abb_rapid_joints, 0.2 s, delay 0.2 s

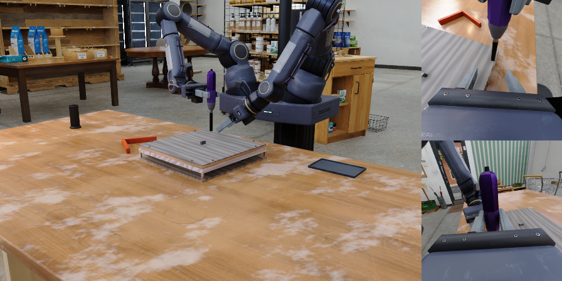R joints 19 51 11 116 -94 -61 10, 447 -9 187, 25 97 -2, 97 -25 0, 31. L joints 13 48 8 115 65 28 30, 437 42 77, 15 -76 -63, -98 -19 0, 64. Torso joints 505. Base. Camera 1568 932 431, -74 -62 -27, -64 76 0
T_ROB_R: MoveAbsJ [18.7,51.4,10.6,115.6,-94.1,-61.2,9.6], vmax, fine, tool0;
T_ROB_R: g_MoveTo 30.6;
T_ROB_L: MoveAbsJ [12.8,48.0,8.0,114.7,65.4,27.7,30.4], vmax, fine, tool0;
T_ROB_L: g_MoveTo 64.3;
Set_torso [504.9];
Set_base [0.0,0.0,0.0];

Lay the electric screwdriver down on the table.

T_ROB_R: MoveAbsJ [18.7,52.0,10.4,115.2,-94.1,-61.1,9.5], vmax, fine, tool0;
T_ROB_R: g_MoveTo 0.0;
T_ROB_L: MoveAbsJ [12.7,48.0,8.0,114.6,65.3,27.8,30.6], vmax, fine, tool0;
